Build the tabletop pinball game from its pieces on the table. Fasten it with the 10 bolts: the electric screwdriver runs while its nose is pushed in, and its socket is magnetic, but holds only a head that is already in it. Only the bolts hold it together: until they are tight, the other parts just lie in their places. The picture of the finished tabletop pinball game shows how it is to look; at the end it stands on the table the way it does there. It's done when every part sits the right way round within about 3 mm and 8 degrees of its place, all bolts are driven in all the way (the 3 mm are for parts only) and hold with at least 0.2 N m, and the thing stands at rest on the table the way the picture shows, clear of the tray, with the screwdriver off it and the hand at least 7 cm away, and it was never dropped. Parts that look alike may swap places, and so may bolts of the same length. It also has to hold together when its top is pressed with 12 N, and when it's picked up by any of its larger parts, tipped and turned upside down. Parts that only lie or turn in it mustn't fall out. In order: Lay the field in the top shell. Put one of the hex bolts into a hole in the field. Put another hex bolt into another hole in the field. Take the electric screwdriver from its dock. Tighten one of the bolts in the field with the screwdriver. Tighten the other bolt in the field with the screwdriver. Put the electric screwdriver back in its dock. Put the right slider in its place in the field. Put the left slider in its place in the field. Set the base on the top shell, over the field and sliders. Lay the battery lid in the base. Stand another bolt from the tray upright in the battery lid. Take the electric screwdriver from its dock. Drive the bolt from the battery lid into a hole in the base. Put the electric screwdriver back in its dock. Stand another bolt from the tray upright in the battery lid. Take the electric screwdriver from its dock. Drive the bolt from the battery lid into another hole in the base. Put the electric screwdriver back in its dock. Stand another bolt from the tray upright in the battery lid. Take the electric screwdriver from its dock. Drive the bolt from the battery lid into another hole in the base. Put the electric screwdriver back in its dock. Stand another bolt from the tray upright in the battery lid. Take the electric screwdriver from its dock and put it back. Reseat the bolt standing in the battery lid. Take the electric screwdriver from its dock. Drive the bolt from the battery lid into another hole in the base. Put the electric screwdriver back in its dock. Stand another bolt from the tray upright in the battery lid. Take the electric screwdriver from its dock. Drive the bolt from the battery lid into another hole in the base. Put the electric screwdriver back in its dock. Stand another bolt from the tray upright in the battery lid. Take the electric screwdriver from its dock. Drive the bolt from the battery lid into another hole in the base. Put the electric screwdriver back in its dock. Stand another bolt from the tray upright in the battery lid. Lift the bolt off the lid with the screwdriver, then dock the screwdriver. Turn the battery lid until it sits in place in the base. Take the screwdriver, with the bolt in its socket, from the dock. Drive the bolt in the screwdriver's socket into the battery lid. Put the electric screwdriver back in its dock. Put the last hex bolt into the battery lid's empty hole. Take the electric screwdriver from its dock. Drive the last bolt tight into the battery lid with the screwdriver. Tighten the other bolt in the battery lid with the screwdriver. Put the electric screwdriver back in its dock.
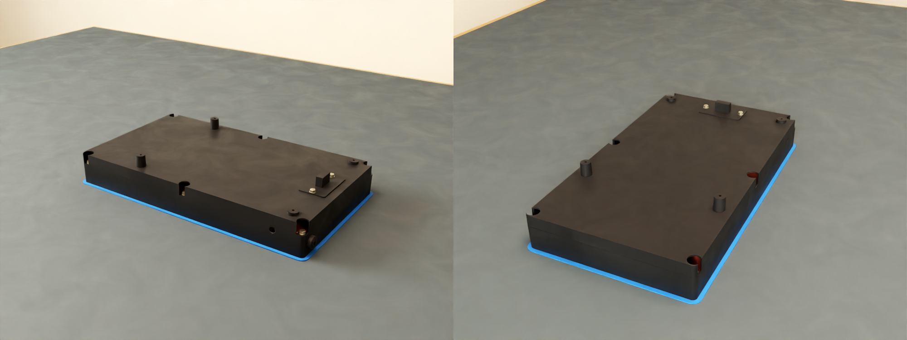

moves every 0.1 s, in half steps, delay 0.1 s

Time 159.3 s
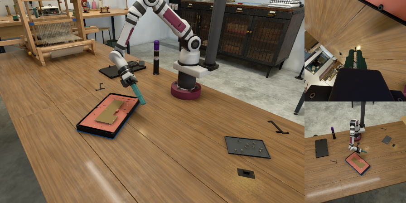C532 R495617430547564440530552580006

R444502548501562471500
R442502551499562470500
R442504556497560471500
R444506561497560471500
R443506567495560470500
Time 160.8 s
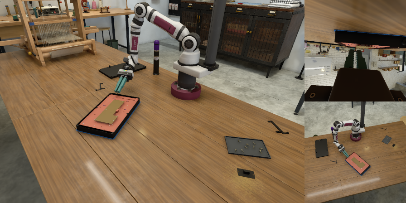C532 R460626475470540413595499467006

hold
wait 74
R500502500
R501506498
R501512498
R500512500
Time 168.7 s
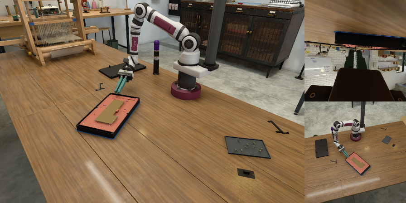C532 R460627475470540413595500468006

R499508502
R500506500
hold
hold
hold
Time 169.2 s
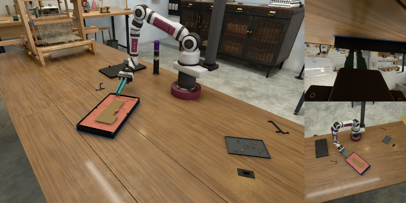C532 R460629474470540413595500468006

R501502498
R503502499
R502502501
R501502503
hold
R497500501
R498500499
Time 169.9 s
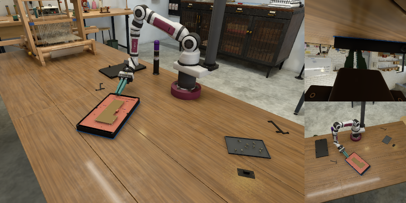C532 R460630475471540413595500468006

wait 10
R500500500
hold
R503500499
R502500496
R499500497
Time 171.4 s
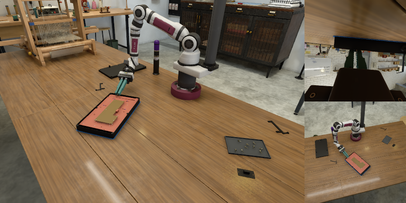C532 R460630475470540413595500468006

hold
R500502500
hold
R502502501
hold
hold
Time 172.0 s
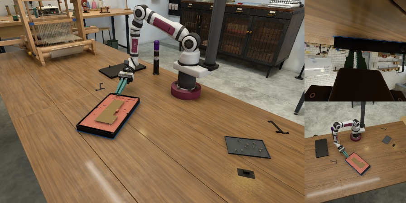C532 R460630475470540413595500467006

R500502500
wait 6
R500500500500500500514
R500500500500500500504
hold
hold
hold
hold
hold
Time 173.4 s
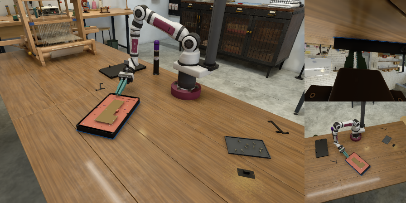C532 R460630475470540413595500468010

hold
hold
hold
hold
hold
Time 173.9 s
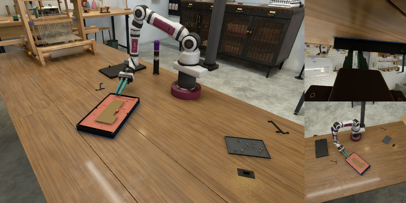C532 R460630475470540413595500468010

hold
hold
hold
hold
hold
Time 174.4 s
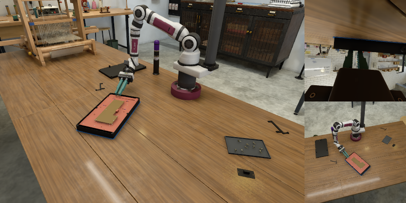C532 R460630475470540413595500468010

hold
hold
hold
hold
hold
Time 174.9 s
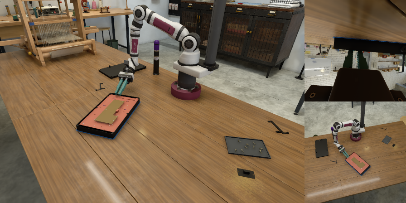C532 R460630475470540413595500468010

hold
hold
hold
hold
hold
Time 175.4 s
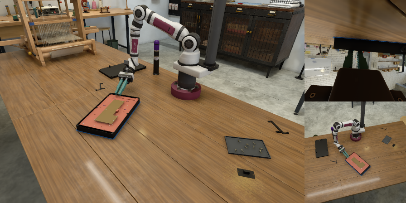C532 R460630475470540413595500468010

hold
hold
hold
hold
hold
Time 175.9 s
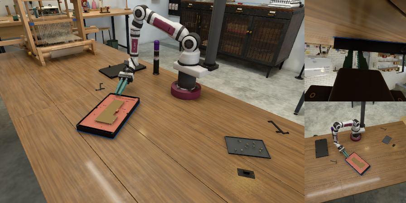C532 R460630475470540413595500468010

hold
hold
hold
hold
hold
